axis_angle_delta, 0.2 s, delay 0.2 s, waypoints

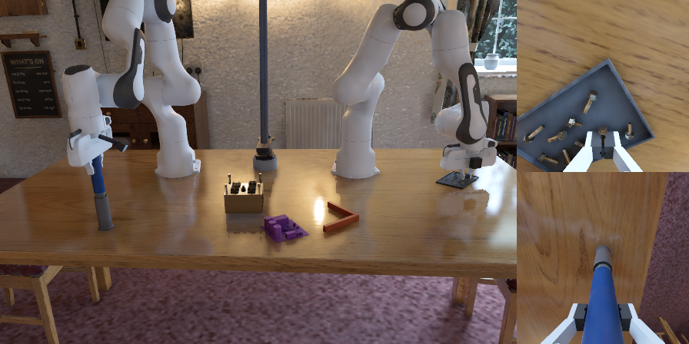R 561 -438 196, -1 0 -100, 100 0 -1, 33. L 134 750 16, 0 0 -100, -30 95 0, 3. Camera 1678 177 585, -93 -12 -34, -11 99 -4

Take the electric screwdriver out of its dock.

right position: 0.0 0.0 0.4; rotation: -0.04 -0.62 0.78 0.6; gripper: 0.0
left position: 0.0 0.0 1.6; rotation: 0.72 -0.57 0.40 0.2; gripper: 0.0
